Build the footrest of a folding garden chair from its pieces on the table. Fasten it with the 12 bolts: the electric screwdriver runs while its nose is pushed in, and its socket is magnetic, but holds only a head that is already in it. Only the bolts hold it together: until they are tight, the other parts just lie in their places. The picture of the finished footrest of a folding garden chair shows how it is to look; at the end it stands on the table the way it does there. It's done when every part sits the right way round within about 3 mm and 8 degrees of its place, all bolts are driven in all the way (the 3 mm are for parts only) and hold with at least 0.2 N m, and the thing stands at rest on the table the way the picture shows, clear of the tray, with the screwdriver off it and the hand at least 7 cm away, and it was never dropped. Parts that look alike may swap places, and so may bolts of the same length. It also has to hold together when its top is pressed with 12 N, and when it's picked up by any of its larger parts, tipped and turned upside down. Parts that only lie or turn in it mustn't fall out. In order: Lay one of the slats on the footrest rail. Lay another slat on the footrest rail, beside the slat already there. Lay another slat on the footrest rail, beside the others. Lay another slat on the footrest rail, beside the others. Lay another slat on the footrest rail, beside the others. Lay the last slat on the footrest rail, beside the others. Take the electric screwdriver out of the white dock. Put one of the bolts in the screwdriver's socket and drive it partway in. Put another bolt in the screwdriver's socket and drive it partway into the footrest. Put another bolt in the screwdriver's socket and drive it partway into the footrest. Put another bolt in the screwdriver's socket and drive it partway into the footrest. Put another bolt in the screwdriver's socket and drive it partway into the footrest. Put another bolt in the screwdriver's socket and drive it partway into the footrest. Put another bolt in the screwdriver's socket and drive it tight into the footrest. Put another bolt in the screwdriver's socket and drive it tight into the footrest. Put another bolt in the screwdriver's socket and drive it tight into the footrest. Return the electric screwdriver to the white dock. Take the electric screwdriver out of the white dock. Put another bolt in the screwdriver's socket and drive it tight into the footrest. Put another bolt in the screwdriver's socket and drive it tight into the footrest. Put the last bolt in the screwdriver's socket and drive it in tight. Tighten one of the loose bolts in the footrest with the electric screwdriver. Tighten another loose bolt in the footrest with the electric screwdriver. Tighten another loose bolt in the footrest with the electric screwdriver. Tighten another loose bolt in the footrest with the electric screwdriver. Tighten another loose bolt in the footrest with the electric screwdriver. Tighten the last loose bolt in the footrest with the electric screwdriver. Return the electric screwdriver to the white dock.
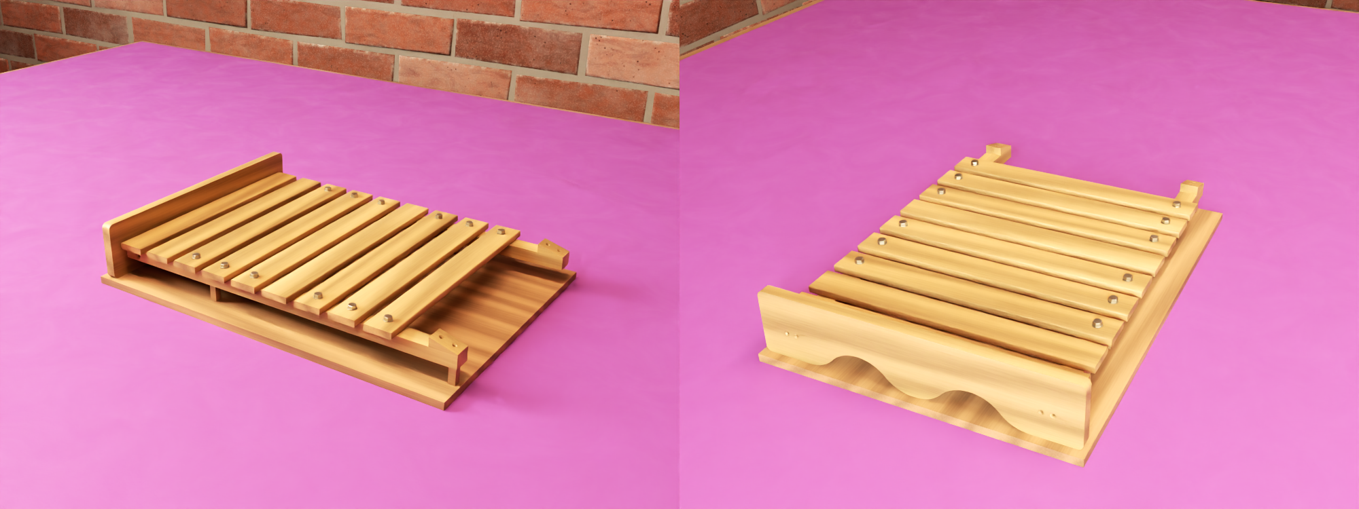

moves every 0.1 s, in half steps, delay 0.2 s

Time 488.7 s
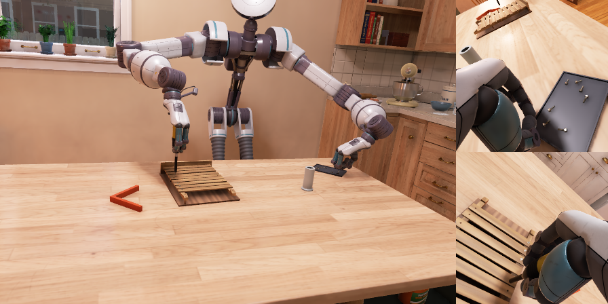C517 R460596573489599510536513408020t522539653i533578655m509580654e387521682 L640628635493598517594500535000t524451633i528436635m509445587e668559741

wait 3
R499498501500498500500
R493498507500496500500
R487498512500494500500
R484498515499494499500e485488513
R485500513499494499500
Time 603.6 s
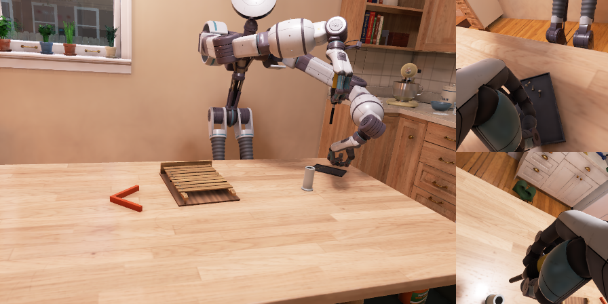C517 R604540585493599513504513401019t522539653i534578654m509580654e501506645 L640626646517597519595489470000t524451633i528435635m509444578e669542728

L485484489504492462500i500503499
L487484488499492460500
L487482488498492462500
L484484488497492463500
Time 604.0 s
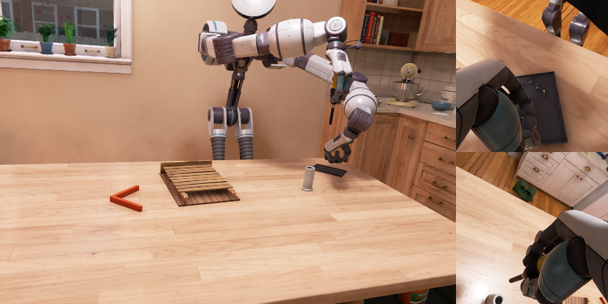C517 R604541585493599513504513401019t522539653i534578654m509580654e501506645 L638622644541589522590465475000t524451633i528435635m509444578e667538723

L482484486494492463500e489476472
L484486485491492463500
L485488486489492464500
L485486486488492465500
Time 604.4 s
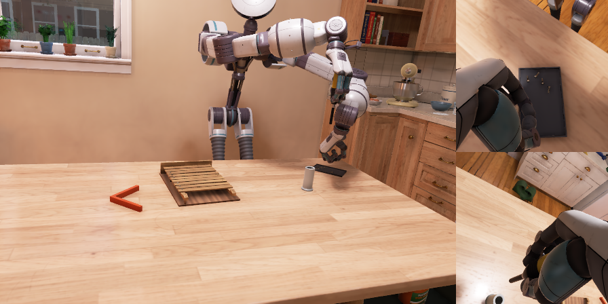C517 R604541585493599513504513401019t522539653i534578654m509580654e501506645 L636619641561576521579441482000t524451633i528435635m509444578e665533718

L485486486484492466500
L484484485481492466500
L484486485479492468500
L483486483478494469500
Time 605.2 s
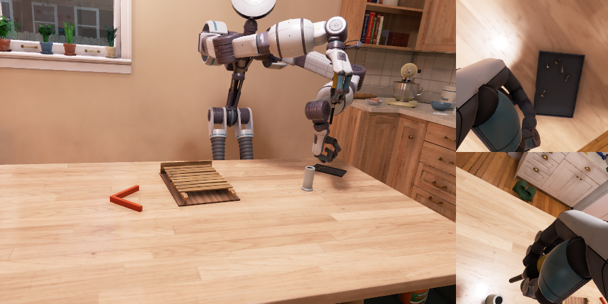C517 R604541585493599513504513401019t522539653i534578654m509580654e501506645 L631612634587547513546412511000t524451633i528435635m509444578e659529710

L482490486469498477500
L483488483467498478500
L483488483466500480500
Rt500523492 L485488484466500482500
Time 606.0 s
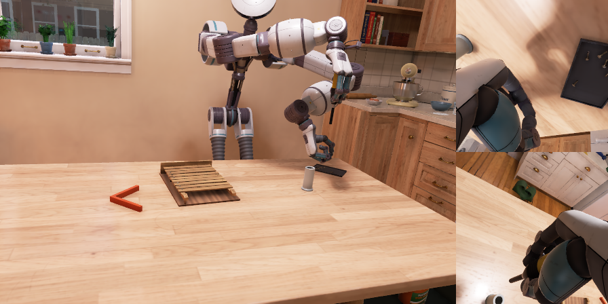C517 R604540585493599513504513401019t522539653i534578654m509580654e501505645 L625607627597526499522418553000t524451633i528435635m509444578e656528707

R504454496 L485490484461506492500
R510452502 L487488485462506494500
R513464515 L487490488462508496500e504504504
R517488528 L485492489463510498500
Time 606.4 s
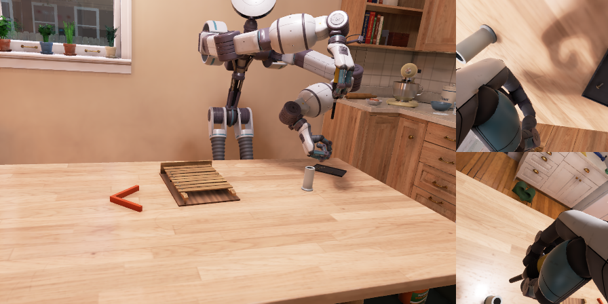C517 R605533584493599513504513401019t522539653i534578654m509580654e503501645 L622604623598519491520435573000t524451633i528435635m509444578e656530708

R518510535 L488490489463510498500
R515526538 L487490488462512499500
R513536536 L488490489462512502500
R511536533e496520498 L486490491463514503500
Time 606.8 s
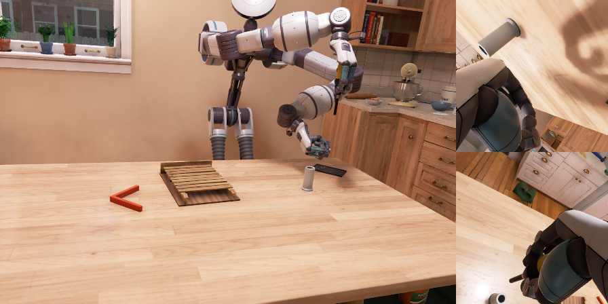C517 R609534591493599512504513401019t522539653i534577654m509580654e504503645 L619602620597515480525456586000t524451633i528435635m509444578e658532710

R509536532 L489488491464514505500e512506516
R507534532 L491490492464516505500
R507534532 L491488490464518505500
R505540533 L489494494467518508500
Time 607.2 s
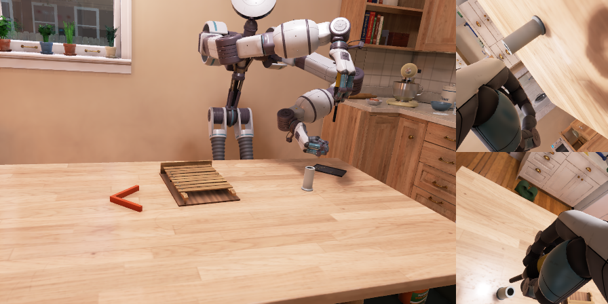C517 R611541597493599512504512401019t522539653i534577654m509580654e503507645 L617599617594513468534480592000t524451633i528435635m509444578e660534713

R508540530 L491492492467518508500
R508534530501500499500 L493488493467520511500e516506521
R508540533 L489492494467520511500i500502499
R505538533 L488488492473518508500
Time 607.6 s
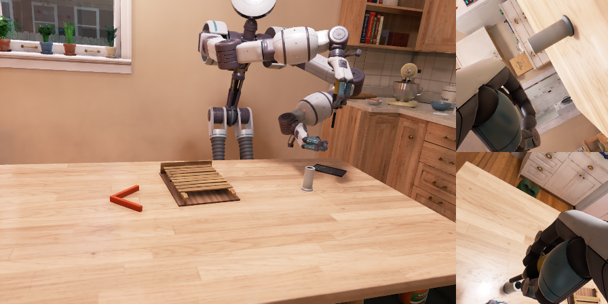C517 R612550603493599513504513401019t522539653i534577654m509580654e503513646 L614597615588510454546504589000t524451633i528435635m509444578e663536718

R505538533 L484484491483512505500
R505536530 L485484492
R506530524e503512503
R505520517t501523492
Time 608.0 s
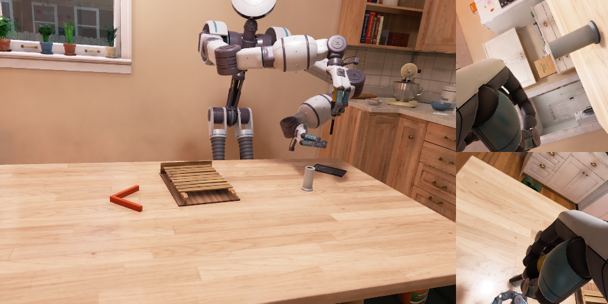C517 R614558610494599513503513401019t522539653i534577654m509580654e503518646 L611594613583508445553518583000t524451633i528435635m509444578e664537719

hold
L500500500
hold
hold
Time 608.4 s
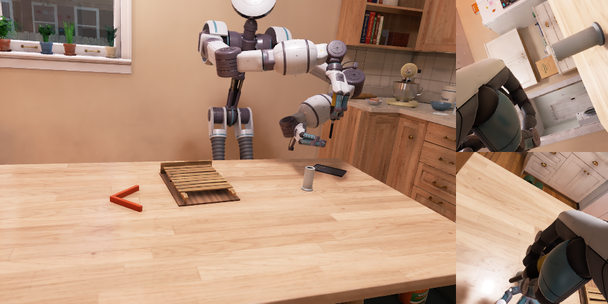C517 R614561612493599513504513401019t522539653i534578654m509580654e503519647 L611594613583507445553518583000t524451633i528435635m509444578e664537719

hold
hold
hold
hold
Lt501495497
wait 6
Ri498492498
R499498501500502500500
R493504507500508500500
R485508510500514500500
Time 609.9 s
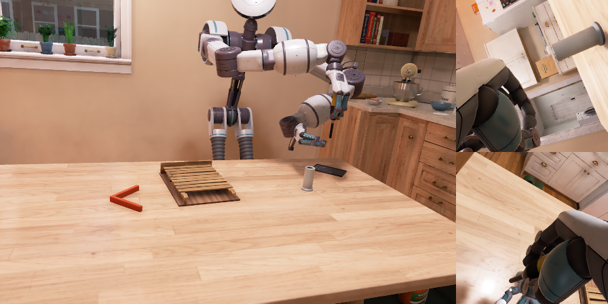C517 R614560612493599513503513401019t522539653i533578655m509580654e503519647 L610594613583507445553517583000t524451633i528435635m509444578e664537719

R484512512500522500500e497498497
R487512509500528500500e503478497
R493512507500530500500e509466498
R496508504500528500500e513464499 Li500502500
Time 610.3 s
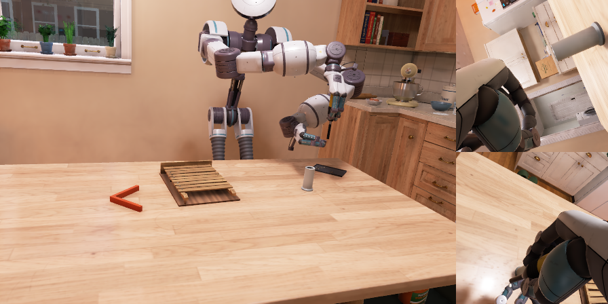C517 R612563614495599514492513401019t522539653i533578655m509580654e502519646 L610594613583507445553517583000t524451633i528435635m509444578e664538719

R497508503501526501500e514472501
R497504500501522501500e514478501
R497502497499516501500e511480501 L500498500
R496502498499512501500e506482500
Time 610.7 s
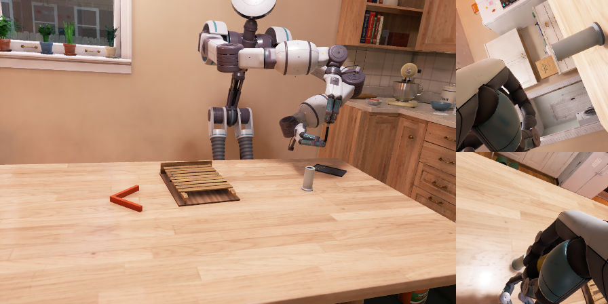C517 R611565615498599515473514405019t522539653i533578655m509580654e505513646 L610594613583507445553517583000t524451633i528435635m509444578e664537719

R496500498500508500500
R497500500500506500500
R499502499500504500500
R500502500500504500500t500523492
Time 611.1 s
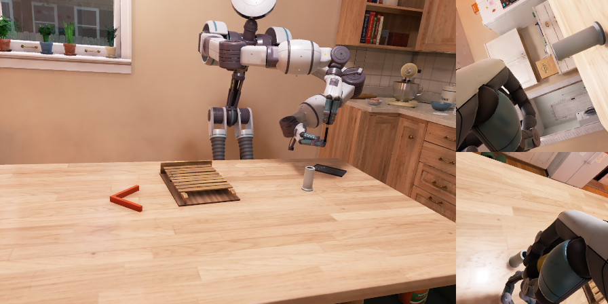C517 R610566614499599515466513407019t522539653i533578655m509580654e506511646 L611594613583507445553518583000t524451633i528435635m509444578e664537719

R499502499
R500502500500502500500
R500504500
R500506500
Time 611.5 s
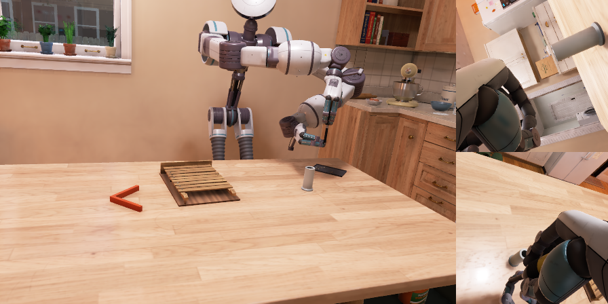C517 R610567614500599515463513408019t522539653i533578655m509580654e506512646 L610594613583507445553517583000t524451633i528435636m509444578e664538719

R500508500
R499508501
R499508501
R499508501 Lt499495497
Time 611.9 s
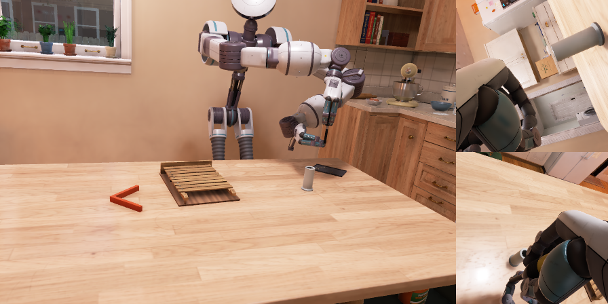C517 R610568614500599515463514408019t522539653i533578655m509580654e506513646 L610594613583507445553517583000t526451633i528435636m509444578e664538719

hold
hold
Lt498495497
hold
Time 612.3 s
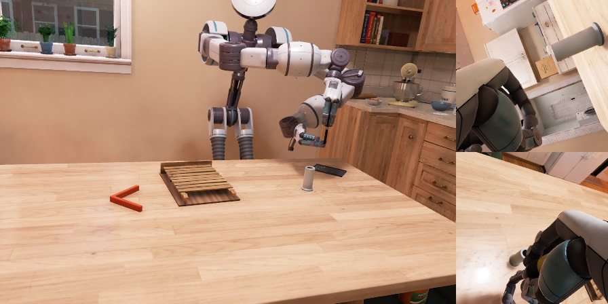C517 R610568614500599515463514408019t522539653i533578655m509580654e506513646 L610594613583507445553517583000t526451633i528435636m509444578e664538719

hold
hold
R499502501 Lt498496498m500500501
R499500501 Lm500501502
R499500501 Lm500501503
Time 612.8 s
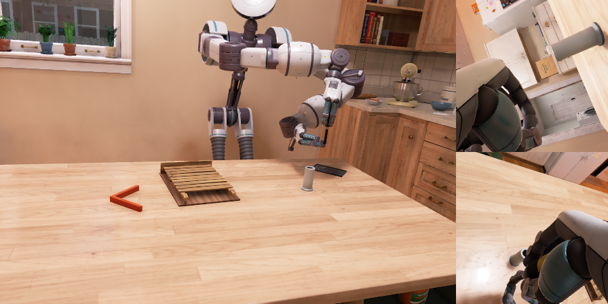C517 R610568614500599515463514408019t522539653i533578655m509580654e506513646 L610594613583507445553517583000t526451633i528435636m509444578e664538719

R499500501 Lt498497498
R499500501
Lm500500501
hold
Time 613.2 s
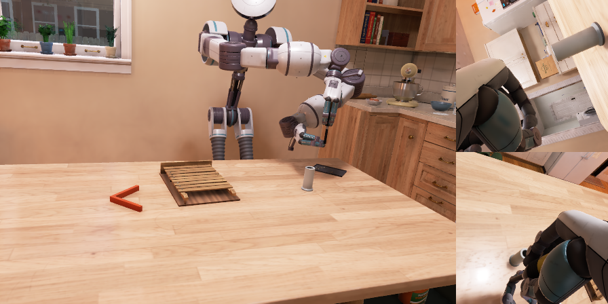C517 R610568614500599514463513408019t522539653i533578655m509580654e506513646 L610594613583507445553518583000t526451633i528435636m509445581e664538719

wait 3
Li501502498
R500500500
R500498500
R500496500501494501500
R500496500501480501500e486488496
R500496500500468500500
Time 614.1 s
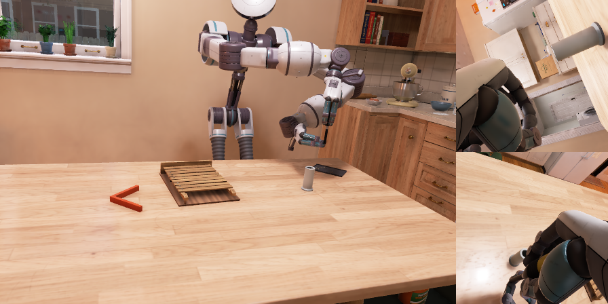C517 R610567614499599515464514408019t522539653i533578655m509580654e506513646 L610594613583507445553518583000t526450633i528435635m509445582e664538719

R499496501500462500500
R500498503500460500500 Li500503499
R500498503500460500500
R501498501500466500500e472492493
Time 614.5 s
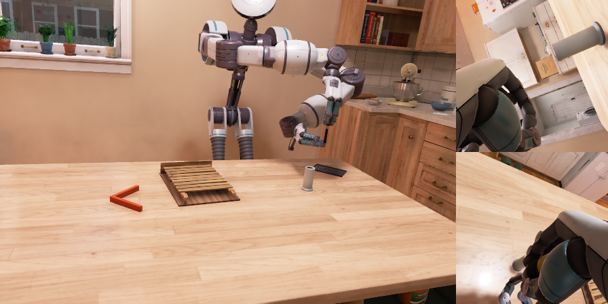C517 R610567614495599514488513402019t522539653i533578655m509580654e501511645 L610594613583507445553517583000t525450633i528435635m509445582e664537719

R499502501500480500500
R499504501
R500506500
R500508500
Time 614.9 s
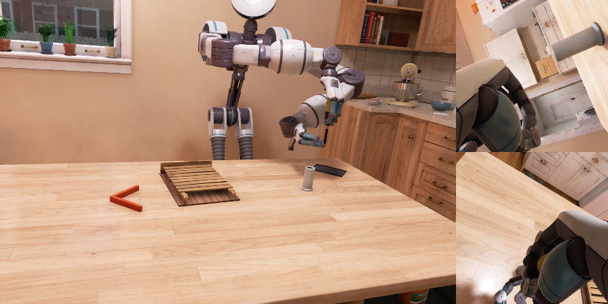C517 R610567614493599513503513401019t522539653i533578655m509580654e497510644 L610594613583507445553517583000t525451633i528435636m509445582e664538719

R500508500
R499508501
hold
hold
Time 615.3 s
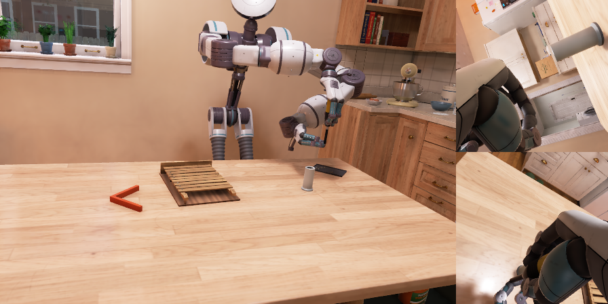C517 R610568614493599513503513401019t522539653i533578655m509580654e497511644 L611594613583507445553517583000t525451633i528435636m509445582e664538719

hold
hold
hold
Lt499497499i500503498
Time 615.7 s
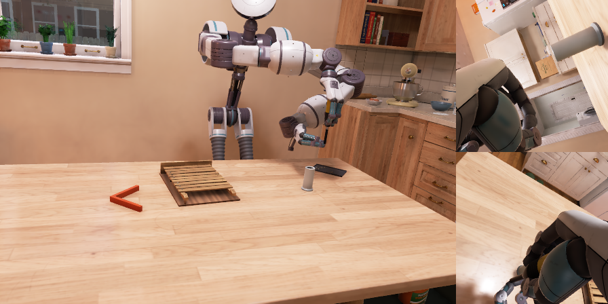C517 R610568614493599513503513401019t522539653i533578655m509580654e497511644 L610594613583507445553517583000t526451633i528435636m509445582e664538719

R499500499
R499498499
R500496500
hold
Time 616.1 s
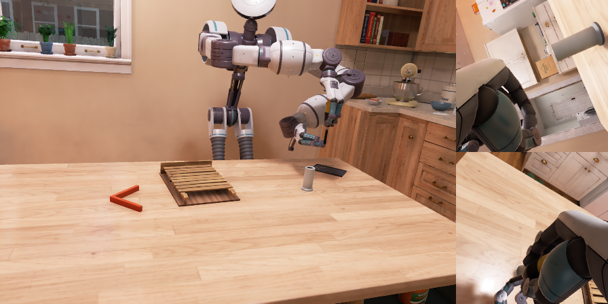C517 R610568614493599513503513401019t522539653i533578655m509580654e497511644 L610594613583507445553518583000t525450633i528436635m509445582e664538719

R500498500
hold
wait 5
Lt499498499
Li500502499
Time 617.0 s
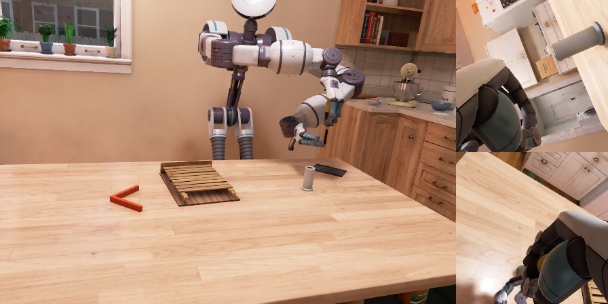C517 R610568614493599513503513401019t522539653i533578655m509580654e497511644 L610594613583507445553517583000t525450633i528436636m509445582e664537719

L500502500t499499500m500500501
L500504500m500500502
L500508500i500501499m500500503
L500512500
L499516501m500500502e493506495
L496518504m500500502
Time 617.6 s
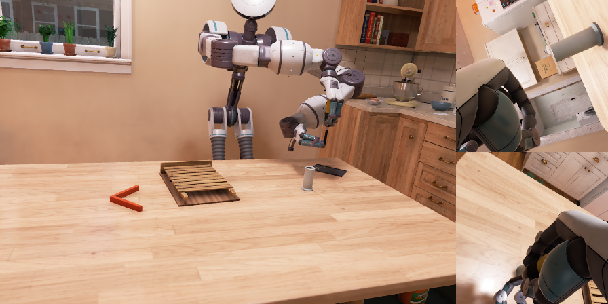C517 R610568614493599513503513401019t522539653i533578655m509580654e497511644 L610595613583507445553518583000t524450633i528435636m509445584e663538719

L488518508
L481518512
L482512510m500500501
hold
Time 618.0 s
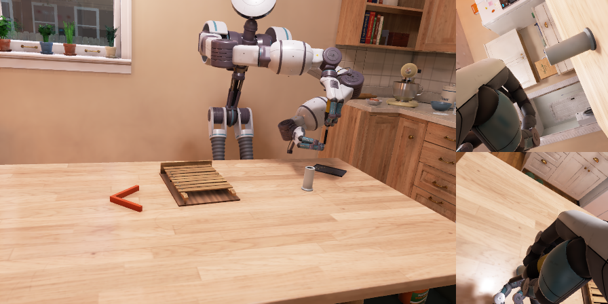C517 R610568614493599513503513401019t522539653i533578655m509580654e497511644 L609599614583507445553518583000t524450633i528435635m509445586e662541718

hold
Lm500500501
hold
hold
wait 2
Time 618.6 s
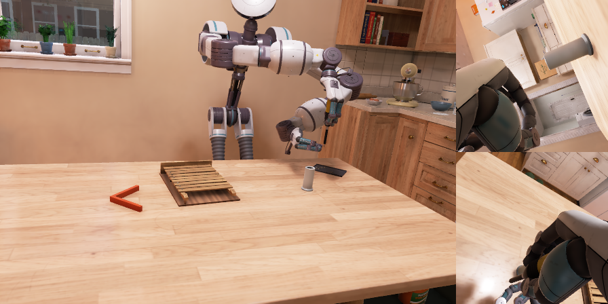C517 R610568614493599513503513401019t522539653i533578655m509580654e497511644 L608599615583507445553517583000t524450633i528435635m509445587e661541718

hold
hold
hold
hold
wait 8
